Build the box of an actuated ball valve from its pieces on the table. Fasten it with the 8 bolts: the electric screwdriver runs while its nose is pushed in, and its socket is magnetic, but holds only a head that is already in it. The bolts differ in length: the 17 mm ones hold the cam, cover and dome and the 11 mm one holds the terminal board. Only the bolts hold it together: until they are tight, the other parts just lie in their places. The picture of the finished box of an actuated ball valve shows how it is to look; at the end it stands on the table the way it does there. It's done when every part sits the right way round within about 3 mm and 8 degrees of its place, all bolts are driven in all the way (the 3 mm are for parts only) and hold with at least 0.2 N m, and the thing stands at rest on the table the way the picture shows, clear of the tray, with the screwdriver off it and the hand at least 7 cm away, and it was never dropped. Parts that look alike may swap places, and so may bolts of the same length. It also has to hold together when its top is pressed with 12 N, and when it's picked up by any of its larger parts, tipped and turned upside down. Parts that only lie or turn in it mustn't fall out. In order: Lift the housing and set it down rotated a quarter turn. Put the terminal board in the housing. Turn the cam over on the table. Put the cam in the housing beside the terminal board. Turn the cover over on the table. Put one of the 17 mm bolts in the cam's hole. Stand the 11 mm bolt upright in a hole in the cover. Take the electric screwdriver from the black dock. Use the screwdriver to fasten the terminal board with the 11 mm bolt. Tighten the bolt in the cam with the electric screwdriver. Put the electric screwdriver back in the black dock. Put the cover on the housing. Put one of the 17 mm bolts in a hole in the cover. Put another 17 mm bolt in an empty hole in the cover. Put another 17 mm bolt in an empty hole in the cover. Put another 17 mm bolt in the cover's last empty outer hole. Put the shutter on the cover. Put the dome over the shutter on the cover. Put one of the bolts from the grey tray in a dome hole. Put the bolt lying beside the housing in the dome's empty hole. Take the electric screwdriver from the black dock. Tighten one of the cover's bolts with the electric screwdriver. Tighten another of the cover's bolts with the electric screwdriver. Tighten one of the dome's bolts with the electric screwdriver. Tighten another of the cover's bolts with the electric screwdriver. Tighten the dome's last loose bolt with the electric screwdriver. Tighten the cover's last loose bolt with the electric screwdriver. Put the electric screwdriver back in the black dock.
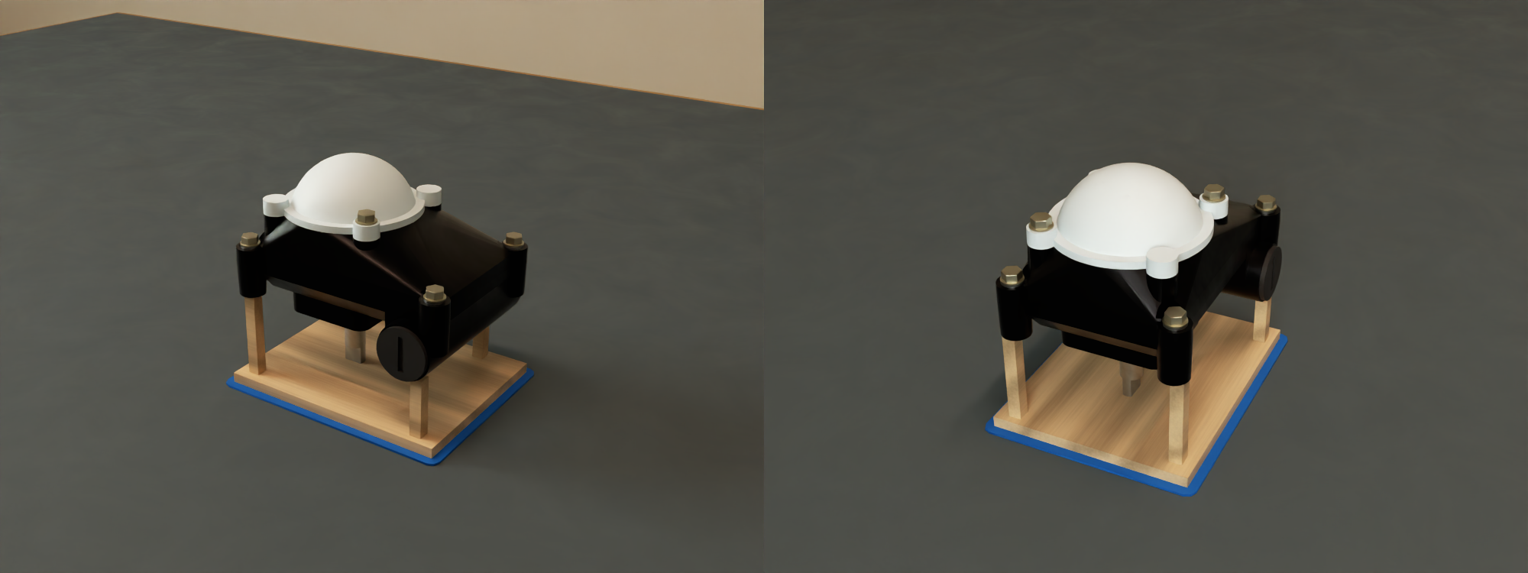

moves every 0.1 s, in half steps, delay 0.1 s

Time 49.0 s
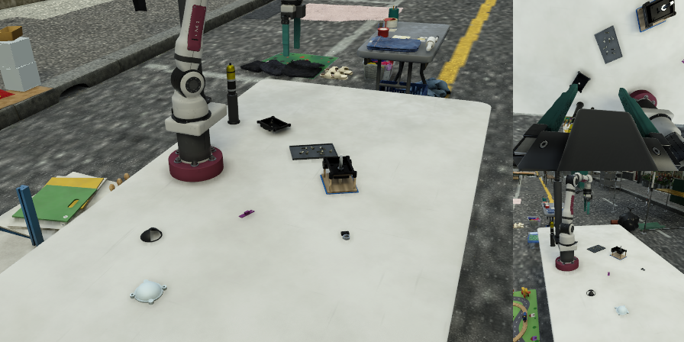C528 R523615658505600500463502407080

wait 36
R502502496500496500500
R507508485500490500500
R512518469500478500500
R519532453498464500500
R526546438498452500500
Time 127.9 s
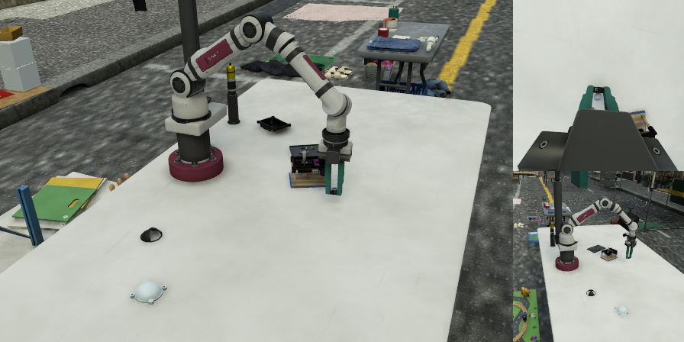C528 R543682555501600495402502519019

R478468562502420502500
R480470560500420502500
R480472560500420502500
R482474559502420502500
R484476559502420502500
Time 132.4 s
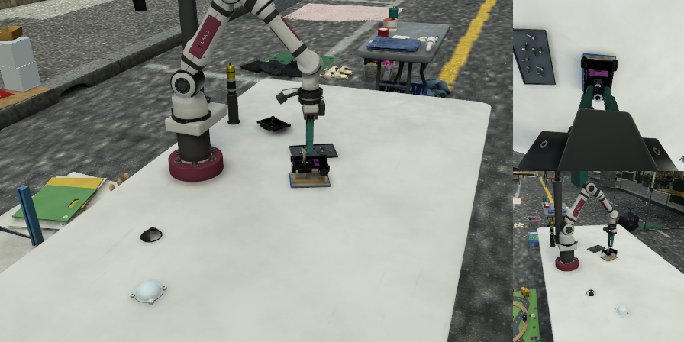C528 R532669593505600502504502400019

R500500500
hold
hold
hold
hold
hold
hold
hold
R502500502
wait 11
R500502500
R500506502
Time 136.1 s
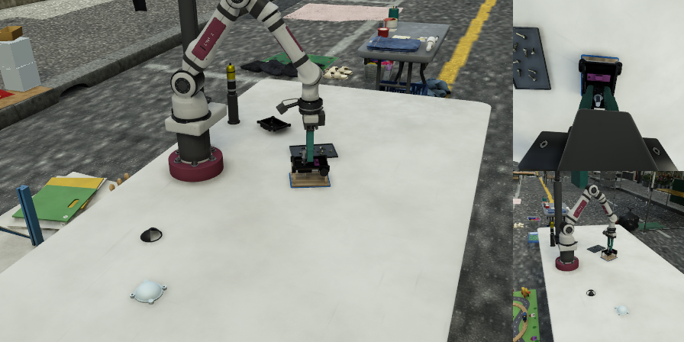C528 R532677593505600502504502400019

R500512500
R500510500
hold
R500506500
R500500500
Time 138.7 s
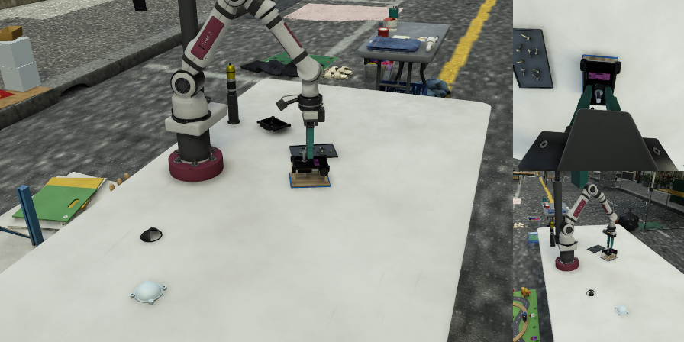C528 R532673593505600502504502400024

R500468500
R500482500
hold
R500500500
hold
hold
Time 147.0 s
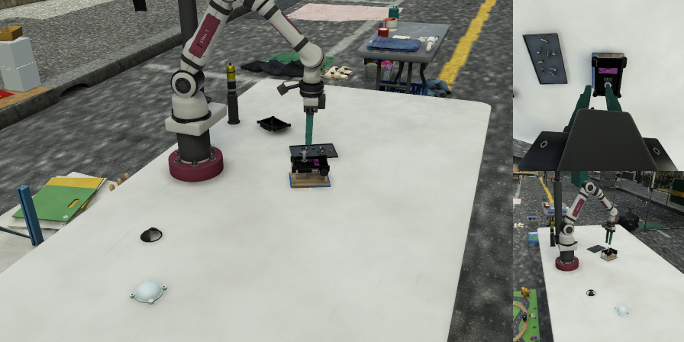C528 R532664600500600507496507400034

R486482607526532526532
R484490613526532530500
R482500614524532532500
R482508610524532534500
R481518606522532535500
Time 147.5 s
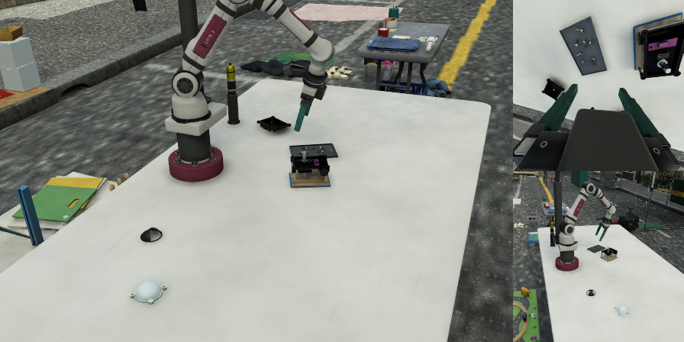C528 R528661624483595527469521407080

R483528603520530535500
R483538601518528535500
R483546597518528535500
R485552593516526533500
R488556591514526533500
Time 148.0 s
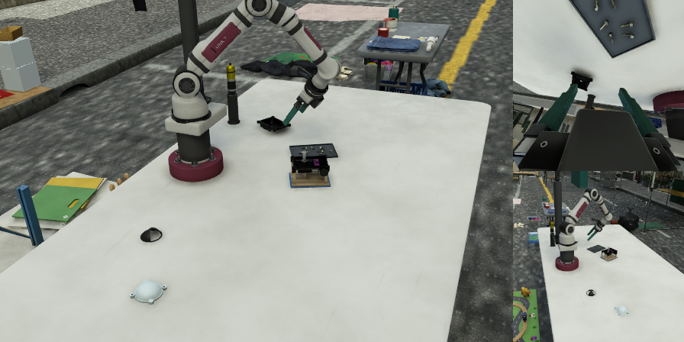C528 R523669654464579551437520425080

R488558585510522531500
R487558575510520525500
R486552561507516520500
R487540545505510512500
R488528531502506506500
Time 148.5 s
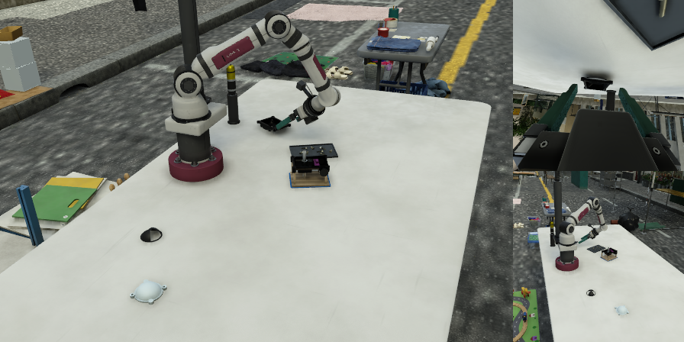C528 R519684675456563564421507439080

R489516519
R495508510
R498504504
hold
hold
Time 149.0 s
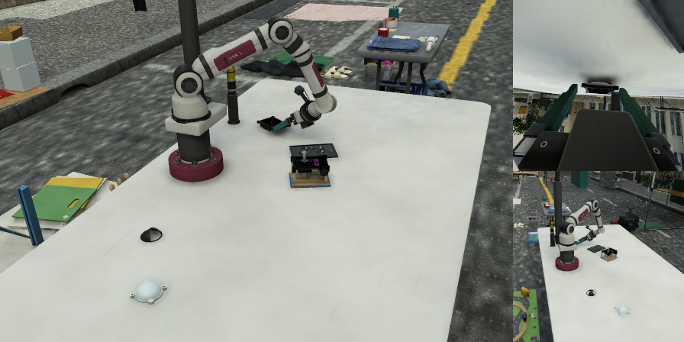C528 R517688680456561566420505441080

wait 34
R498500500
R494500500
R492500501
hold
hold
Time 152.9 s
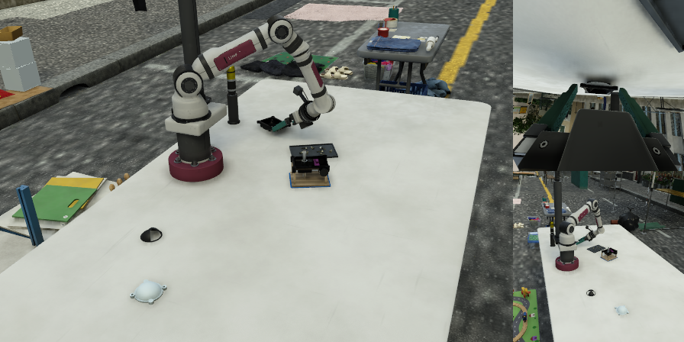C528 R516688680456561566419506441080

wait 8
R498502502
R496502504500498500500
R496504506
R495506508
R493508509
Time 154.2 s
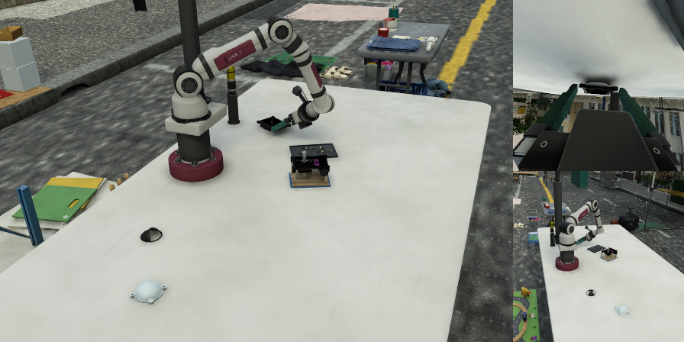C528 R516689681455561565420505440080

R493510509
R495508508
R496506506
R496504502
hold
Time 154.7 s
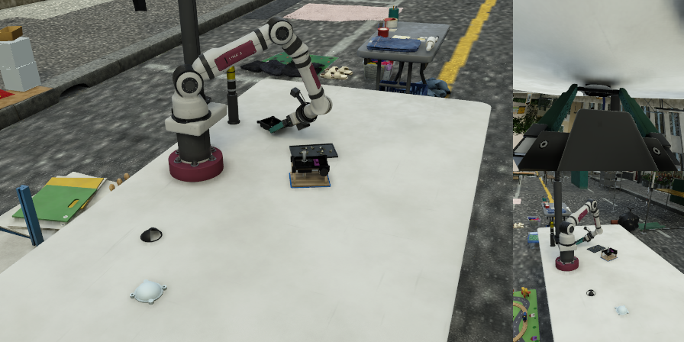C528 R514691683455561565420505440080

hold
R500500502500500500460
R500500502500500500460
R500500500500500500460
hold
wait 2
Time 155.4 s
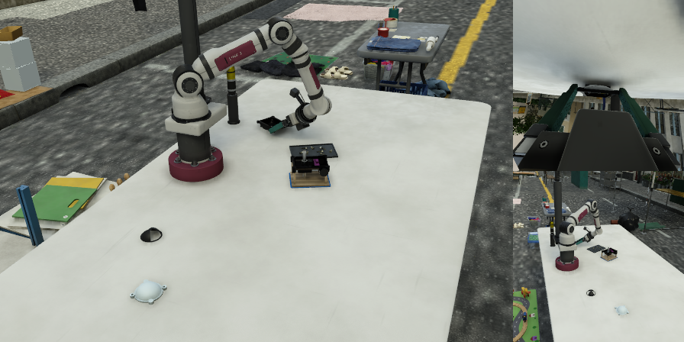C528 R514691683455561565420505440079

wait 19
R502496498
R504490498496500498500
R508480495487500493500
R510472493477498486500
R513462489462496477500
R519458485452496469500
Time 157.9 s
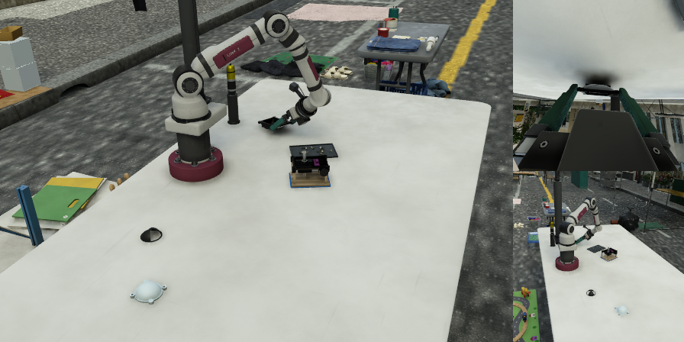C528 R515687682459569559420504440079

R525454484445498464500
R529456486447500460500
R531462490451500459500
R531468490455500463500
R529474490458500467500
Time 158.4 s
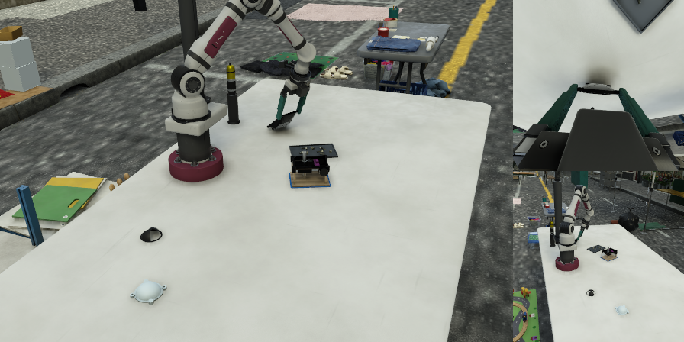C528 R521676678486597519422501437079

R527476490460500469500
R525482490460500471500
R523486490458500471500
R523488488456500469500
R527490486453498465500
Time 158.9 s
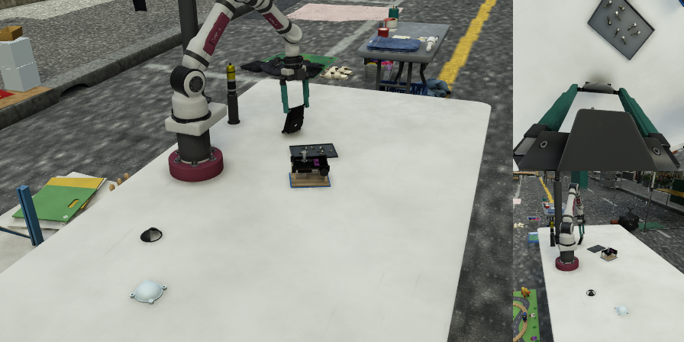C528 R528670675513597482422499437079

R531492486449498463500
R535494487447500462500
R533498490447500460500
R528504494449498459500
R514510505457498465500
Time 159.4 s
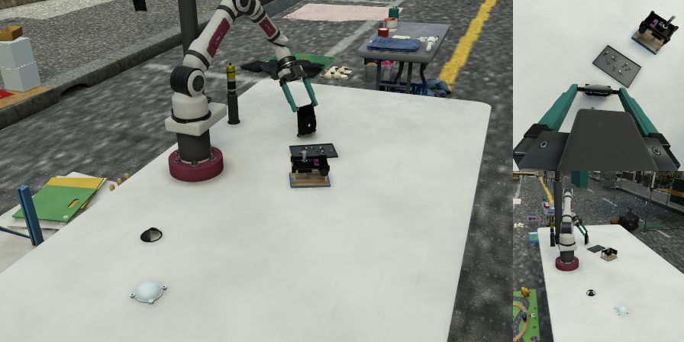C528 R536667672541571443421496439079

R501514516468498474500
R488520525481498483500
R480526533
R473532540504500502500
R471534542513500509500
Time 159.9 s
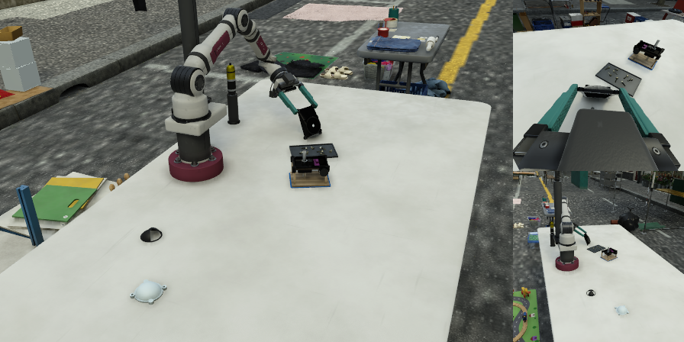C528 R536671677553545428421496439080

R471538542523500518500
R469540540534498528500
R469542538545498535500
R470544536551500541500
R474544532553502542500
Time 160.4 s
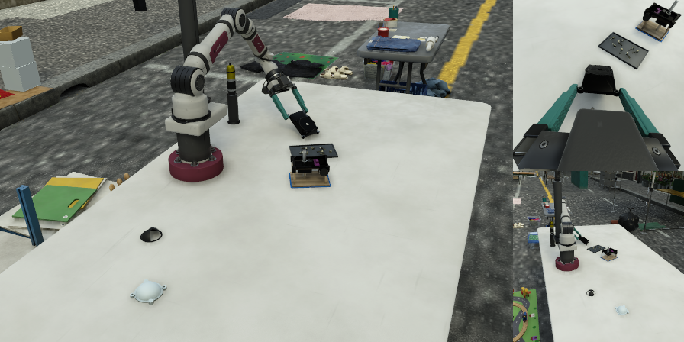C528 R528681687544568442422497437080

R476540528553502540500
R480534523551502539500
R483528521547502535500
R491520517540502527500
R497512512532502522500
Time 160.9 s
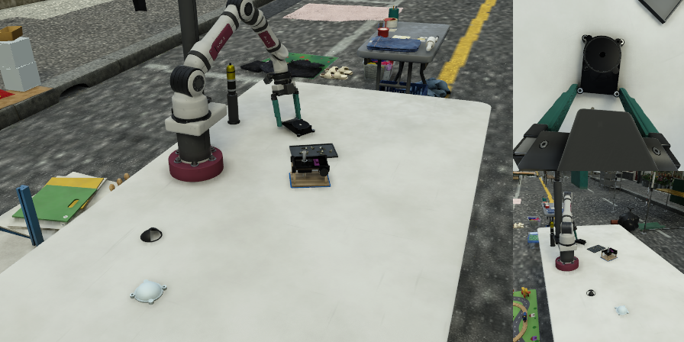C528 R523691694518595476422499437080

R498506506521502515500
R500504504515500509514
hold
hold
hold
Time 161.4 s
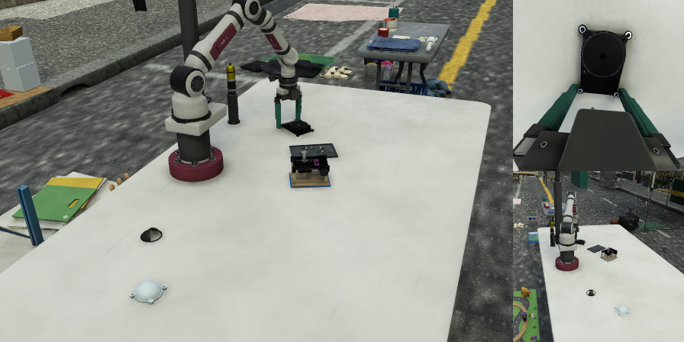C528 R522694696504600498422502438080

hold
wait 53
R500496500
R500492500
R502486498
R502478496
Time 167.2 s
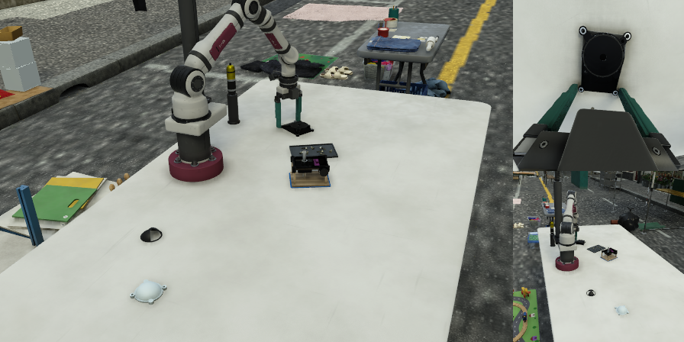C528 R522692696504600498422502438080

R505472488500504500460
R510468471500506500460
R517466451500510500460
R521468434498514500460
R524470420498518500460
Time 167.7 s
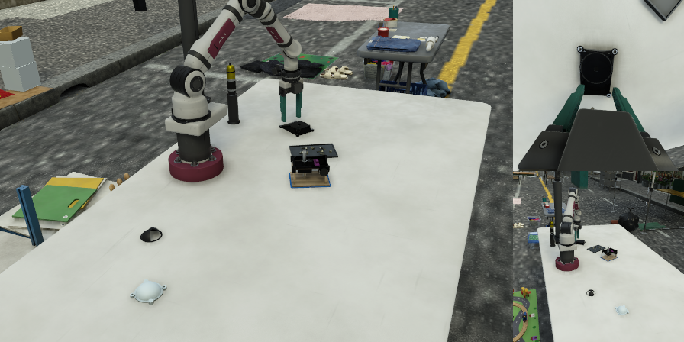C528 R524685690504600498419502441054

R524472408498520500471
R525474402498522500500
R527478398498524500500
R527484398498526500500
R527488398498526500500
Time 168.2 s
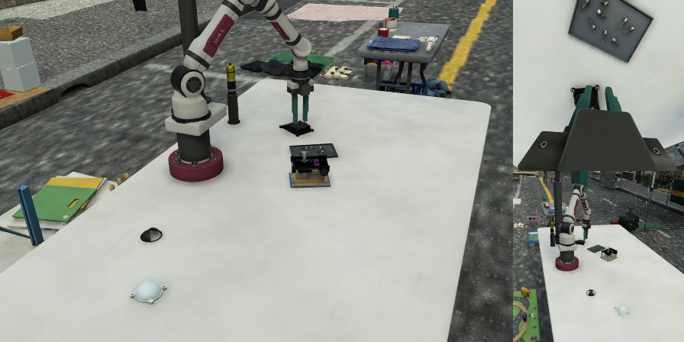C528 R531678664504600498409502459019

R527490398496526500500
R527494398496526500500
R525496406498524500500
R522494418498522500500
R518494437496518500500
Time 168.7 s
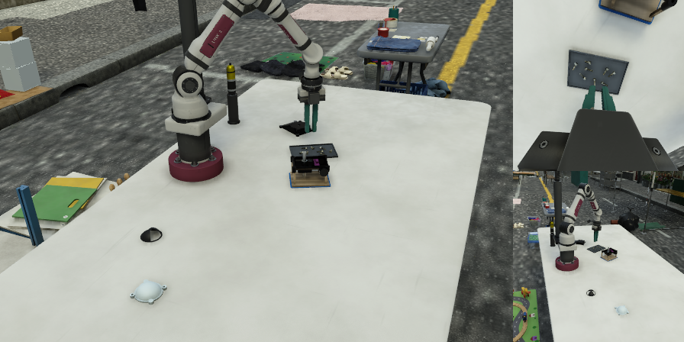C528 R537676639502600498402502481012

R511498455496514500500
R506500474
hold
hold
hold
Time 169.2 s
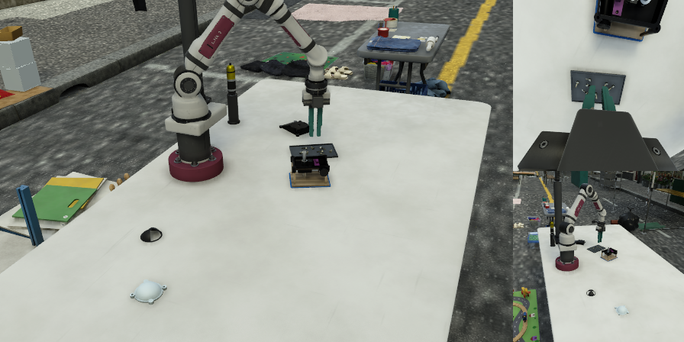C528 R539675630502600496401501489012

hold
hold
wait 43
R502504504500492498500
R505508508500482498500
R505512514498468498500
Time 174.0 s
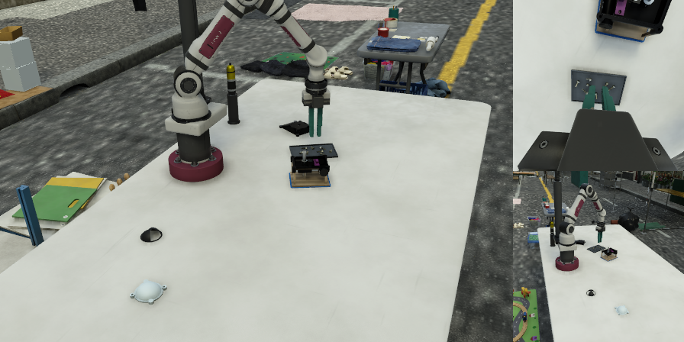C528 R539676631503600496401502485012

R508516522496454498500
R508520528496442496500
R508522531496432496500
R510524533496428496500
R512526533496432496500
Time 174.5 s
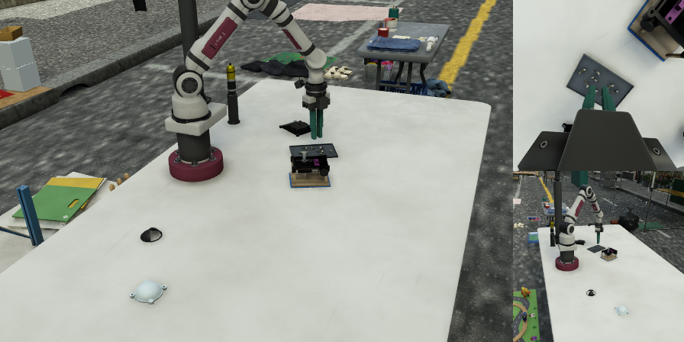C528 R542681637507600494421502439012

R512528529496442496500
R508528524496454496500
R505526516498468498500
R503524508500482500500
R502518504
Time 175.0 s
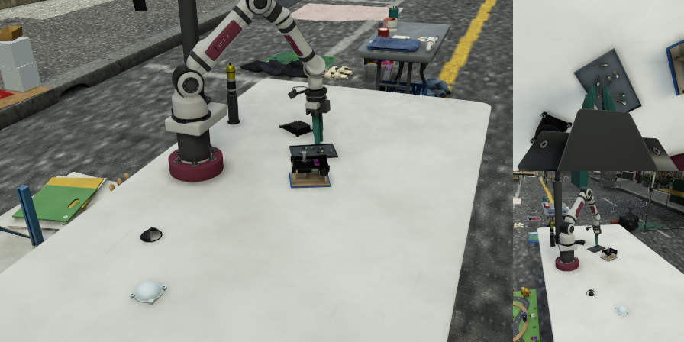C528 R544688643512599495453501411012

R504512502
R502506500500500498500
hold
hold
hold
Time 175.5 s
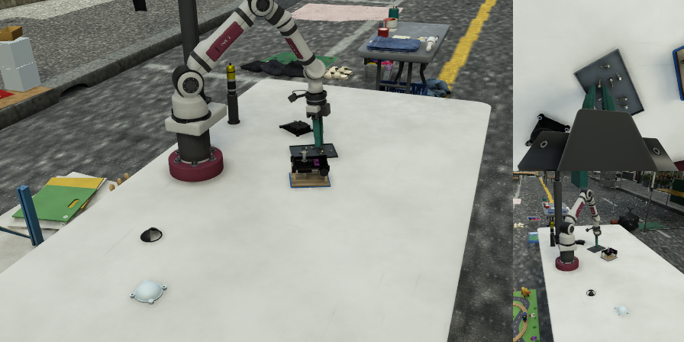C528 R545690644512599495455501411012

hold
hold
hold
hold
hold
hold
hold
hold
hold
hold
hold
hold
hold
hold
R498500500500498500500
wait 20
R500502500
R500504498
R500506498500502500500
R500508500502504500500
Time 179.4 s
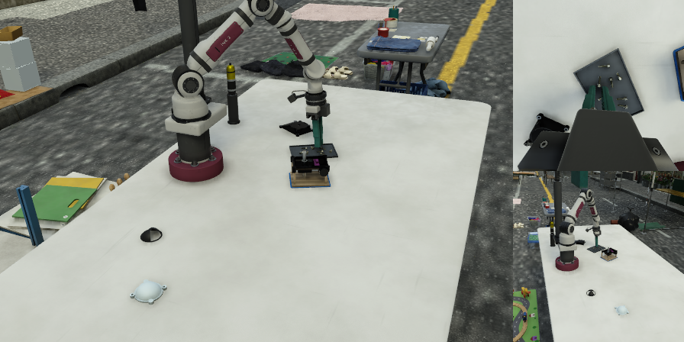C528 R545690644512599495456501410012

R502508500
R502508500
R500508498
R500508500
R500506500
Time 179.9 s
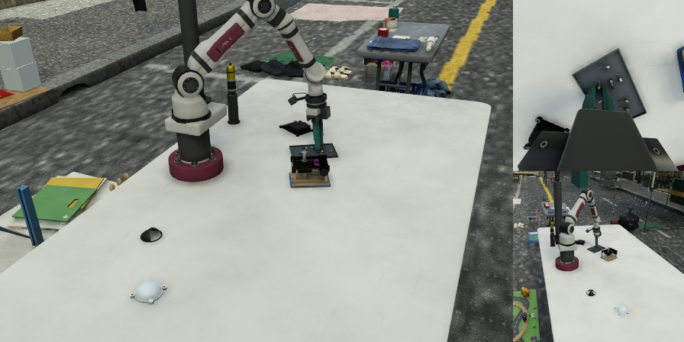C528 R545692643512599496454502411012

R500500500
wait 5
R500500500500500500488
hold
hold
hold
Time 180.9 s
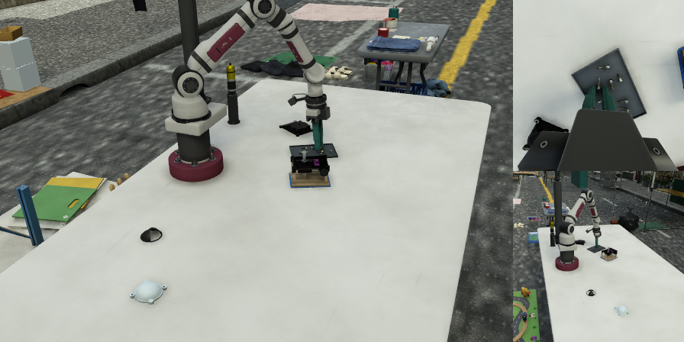C528 R545693643512599496454502411009

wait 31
R500498500
R500494502
R500488500498498502500
R498482494494490506500
R495478484491480511500
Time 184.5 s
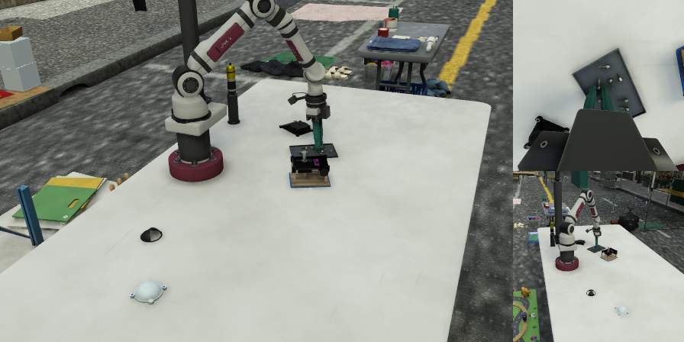C528 R545691643512599496455502411008

R492476472483468517500
R489476463478456524500
R487478455472446532500
R488480449469438538500
R488480445467438540500
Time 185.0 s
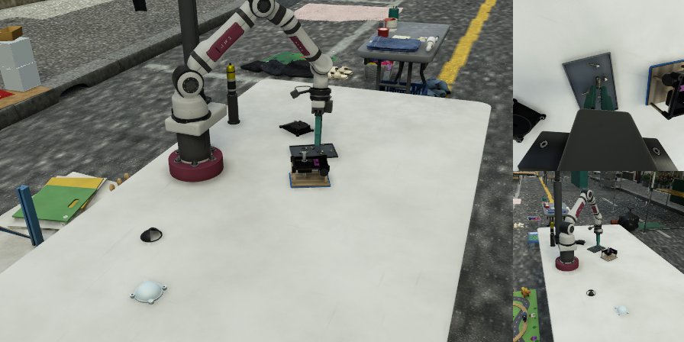C528 R543685636498598482487482402008

R486480443465440543500
R484476439465442547500
R486472437466446553500
R487468433466452557500
R487466431466458559500
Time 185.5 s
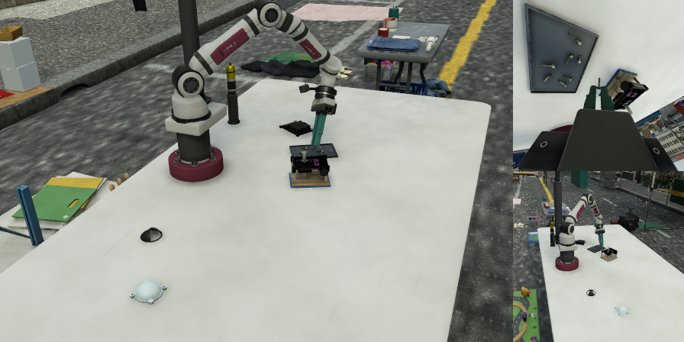C528 R539679621478584450548465420008

R485466431466468561500
R485466433470478560500
R485464435474490558500
R484466441480500554500
R484472449485510547500
